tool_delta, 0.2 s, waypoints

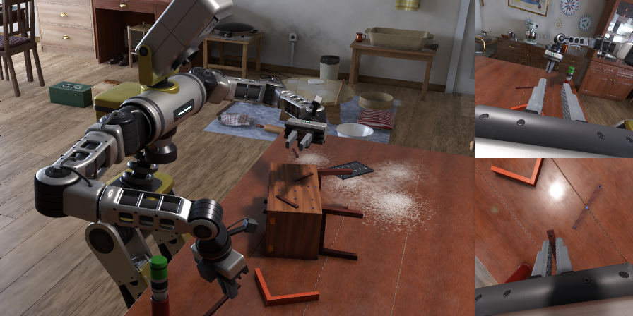R 1 731 943, 23 95 22, 70 0 -72, 9. L 167 576 1362, -38 4 -92, -93 0 38, 26. Base. Camera 885, 1 41 91, 100 -2 0

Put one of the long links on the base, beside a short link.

R552482490502520494491 L502501517500504500500 B500500500
